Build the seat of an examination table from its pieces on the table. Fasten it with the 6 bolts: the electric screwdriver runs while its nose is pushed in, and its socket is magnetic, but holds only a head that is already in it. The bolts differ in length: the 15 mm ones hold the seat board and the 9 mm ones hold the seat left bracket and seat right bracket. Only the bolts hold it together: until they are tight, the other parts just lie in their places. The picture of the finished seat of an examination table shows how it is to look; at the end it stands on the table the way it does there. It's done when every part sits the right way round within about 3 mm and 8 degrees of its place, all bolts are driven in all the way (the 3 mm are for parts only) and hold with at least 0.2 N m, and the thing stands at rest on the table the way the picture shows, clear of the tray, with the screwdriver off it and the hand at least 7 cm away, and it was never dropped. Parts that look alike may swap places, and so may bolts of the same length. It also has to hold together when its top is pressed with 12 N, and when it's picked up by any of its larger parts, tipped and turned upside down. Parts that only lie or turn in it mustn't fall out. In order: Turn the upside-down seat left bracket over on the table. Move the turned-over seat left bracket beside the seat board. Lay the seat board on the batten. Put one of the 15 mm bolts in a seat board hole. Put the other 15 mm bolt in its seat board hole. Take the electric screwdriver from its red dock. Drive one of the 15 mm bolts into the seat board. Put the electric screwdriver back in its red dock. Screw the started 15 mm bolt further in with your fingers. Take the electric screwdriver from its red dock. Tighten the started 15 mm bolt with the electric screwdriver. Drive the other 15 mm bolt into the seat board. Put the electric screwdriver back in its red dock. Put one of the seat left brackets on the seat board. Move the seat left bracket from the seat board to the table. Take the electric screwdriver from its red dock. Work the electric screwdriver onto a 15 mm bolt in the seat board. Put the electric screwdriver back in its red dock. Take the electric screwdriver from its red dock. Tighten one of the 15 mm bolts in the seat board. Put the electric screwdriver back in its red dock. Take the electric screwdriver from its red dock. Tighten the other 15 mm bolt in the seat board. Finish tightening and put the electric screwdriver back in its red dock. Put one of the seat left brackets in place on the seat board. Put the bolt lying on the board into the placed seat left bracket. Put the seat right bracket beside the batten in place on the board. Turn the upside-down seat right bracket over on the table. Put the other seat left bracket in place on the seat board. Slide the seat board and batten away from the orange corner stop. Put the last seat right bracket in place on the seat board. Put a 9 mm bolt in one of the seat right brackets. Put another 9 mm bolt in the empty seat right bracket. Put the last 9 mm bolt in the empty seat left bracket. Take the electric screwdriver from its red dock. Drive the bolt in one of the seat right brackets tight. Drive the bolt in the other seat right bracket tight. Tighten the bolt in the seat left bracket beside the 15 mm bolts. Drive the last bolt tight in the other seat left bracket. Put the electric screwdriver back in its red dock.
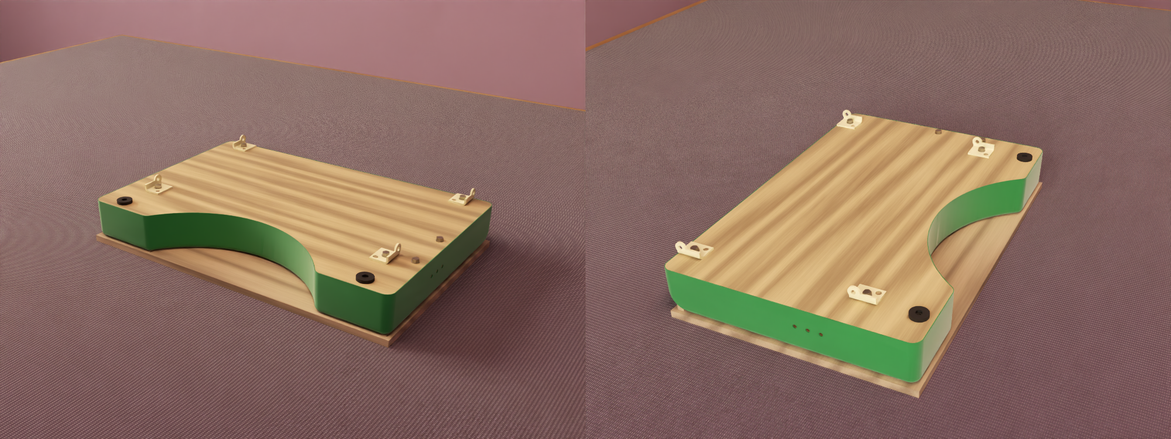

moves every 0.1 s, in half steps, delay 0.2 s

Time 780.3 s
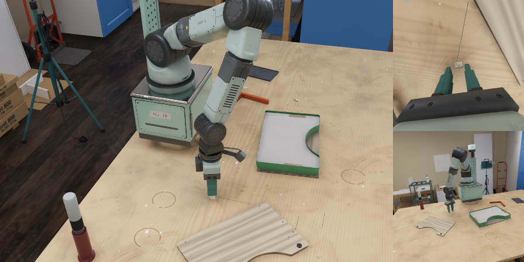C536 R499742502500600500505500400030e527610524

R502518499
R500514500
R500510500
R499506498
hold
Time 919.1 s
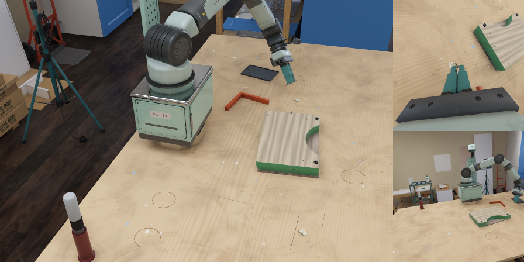C536 R585728638531569435439462431006e523626648

R538476391476540443500
R536476396474536445500
R529480407476530449500
R521488416475524454500
R512502443477514466500
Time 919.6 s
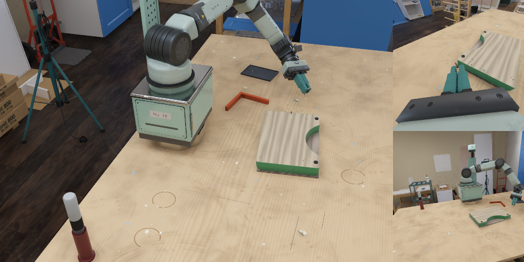C536 R595722611531537412408489463006e524640651

R503516465480506479500e496570508
R497516486487500492500
hold
hold
hold
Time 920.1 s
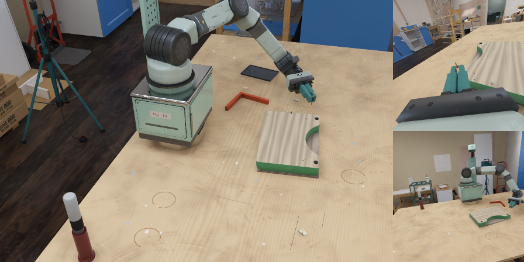C536 R596724603530518406405500470006e523653653

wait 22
R494502494
R481506481
R469508473
R463512468
R467516473500502500500
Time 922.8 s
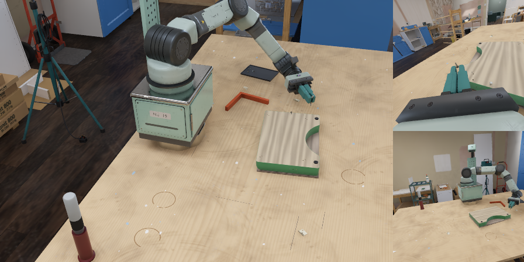C536 R593725600530519406405500469006e522652654

R479520484
R492520494
R498514501
R500510500
R500508500
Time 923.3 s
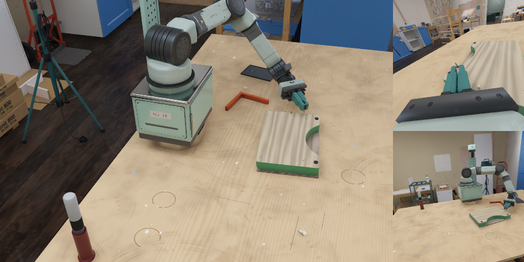C536 R588729596529518406405500470006e521654654

R500506500
R501504502
R500504500
R500506500
R501506502
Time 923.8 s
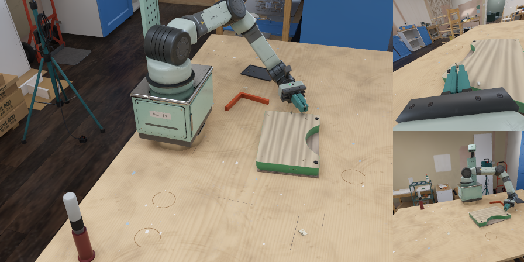C536 R588730596529518406405500470006e521655654

hold
hold
hold
R500500500
hold
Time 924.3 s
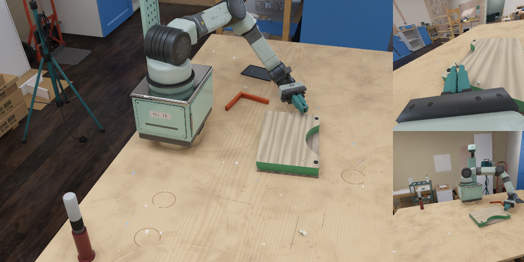C536 R588731596529518406405500470006e521656654

hold
hold
hold
hold
hold
